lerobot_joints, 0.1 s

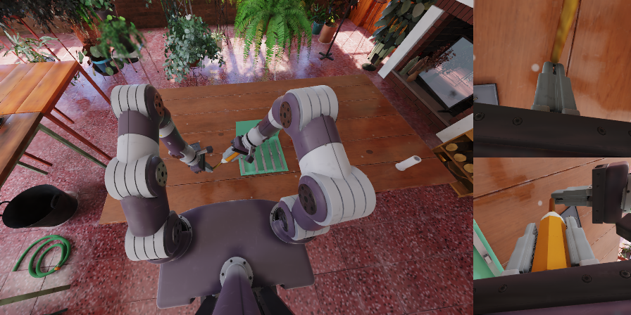R joints -5 3 57 94 66 45 -51, 374 -17 943, -1 64 -77, 0 77 64, 35. L joints -2 41 15 119 81 25 12, 372 88 841, -1 -41 -91, -100 0 1, 2. Torso joints 712. Base. Camera 9 -8 1570, 49 -6 -87, -12 -99 0
{"right_j1.pos": -5.0, "right_j2.pos": 3.2, "right_j3.pos": 56.8, "right_j4.pos": 94.0, "right_j5.pos": 66.0, "right_j6.pos": 44.6, "right_j7.pos": -51.4, "right_grip.pos": 37, "left_j1.pos": -1.7, "left_j2.pos": 41.3, "left_j3.pos": 15.2, "left_j4.pos": 118.9, "left_j5.pos": 80.9, "left_j6.pos": 24.6, "left_j7.pos": 11.6, "left_grip.pos": 2, "t1.pos": 711.6, "forward.pos": 0.0, "left.pos": 0.0, "turn_left.pos": 0.0}

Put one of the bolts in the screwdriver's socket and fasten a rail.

{"right_j1.pos": -5.5, "right_j2.pos": 3.5, "right_j3.pos": 57.5, "right_j4.pos": 93.5, "right_j5.pos": 67.1, "right_j6.pos": 44.3, "right_j7.pos": -52.2, "right_grip.pos": 27, "left_j1.pos": -1.6, "left_j2.pos": 41.3, "left_j3.pos": 15.2, "left_j4.pos": 119.0, "left_j5.pos": 80.8, "left_j6.pos": 25.0, "left_j7.pos": 11.6, "left_grip.pos": 0, "t1.pos": 711.7, "forward.pos": -0.1, "left.pos": 0.1, "turn_left.pos": 0.0}
